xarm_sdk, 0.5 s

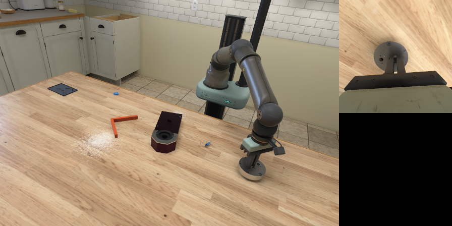R 651 331 46, 0 0 -100, 75 -66 0, 7. Base. Camera 1333 288 617, -77 -36 -53, -46 88 8
arm.set_servo_cartesian([651.2, 331.4, 45.6, -180.0, -0.3, 48.7])
arm.set_gripper_position(57)
base.move(0.0, 0.0, 0.0)

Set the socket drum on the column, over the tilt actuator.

arm.set_servo_cartesian([656.2, 289.4, 79.8, -180.1, -0.3, 56.3])
arm.set_gripper_position(3)
base.move(0.0, -0.1, 0.0)
